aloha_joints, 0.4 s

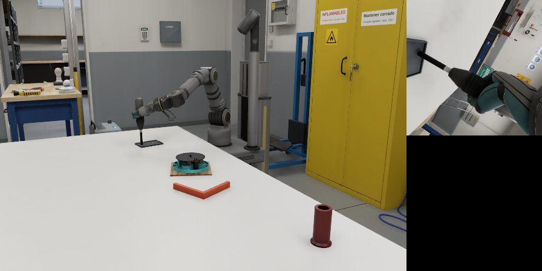R joints -34 21 4 91 -83 60 29, 565 148 138, 38 -84 -38, 91 41 0, 0, tips 13 37 100, 18 43 102, 4 34 100. Torso joints 310. Base. Camera 955 1812 448, -39 -89 -23, -91 40 -1
[-0.593, 0.360, 0.067, 1.587, -1.441, 1.055, 0.510, 0.00, 0.013, 0.037, 0.100, 0.018, 0.043, 0.102, 0.004, 0.034, 0.100, 0.310, 0.000, 0.000, 0.000]

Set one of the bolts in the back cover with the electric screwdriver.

[-0.593, 0.381, 0.068, 1.556, -1.438, 1.055, 0.500, 0.00, 0.018, 0.063, 0.084, 0.016, 0.024, 0.091, 0.004, 0.032, 0.098, 0.310, 0.000, 0.000, 0.000]
